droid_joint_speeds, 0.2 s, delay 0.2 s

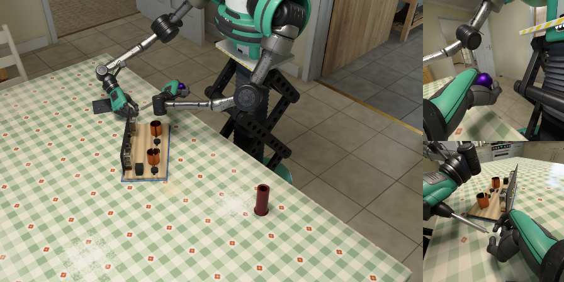R joints 36 26 -32 52 92 -85 -49, 435 -160 25, -58 33 -75, 50 87 0, 3, tips 17 33 106, 18 59 108, 7 44 66, -10 42 58, -22 41 52. L joints 31 7 -52 69 100 -93 -67, 247 -91 85, -68 -18 -71, 30 81 -50, 0, tips 36 -63 103, 20 -36 69, 5 -35 70, -9 -31 66, -21 -30 64. Torso joints 317. Base. Camera 989 1219 1069, -43 -64 -63, -83 56 -1

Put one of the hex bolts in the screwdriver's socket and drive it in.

[0.00, 0.00, 0.00, 0.01, 0.00, 0.00, 0.01, 0.96, 0.000, 0.000, 0.000, 0.000, 0.000, 0.000, 0.000, 0.001, 0.009, 0.000, -0.004, 0.000, -0.004, 0.001, 0.016, -0.01, 0.01, 0.00, 0.01, 0.00, 0.00, 0.00, 1.00, 0.000, 0.000, 0.000, 0.000, 0.000, 0.000, 0.000, 0.000, 0.000, 0.000, 0.000, 0.000, 0.000, 0.000, 0.000, 0.000, 0.000, 0.000, 0.00]
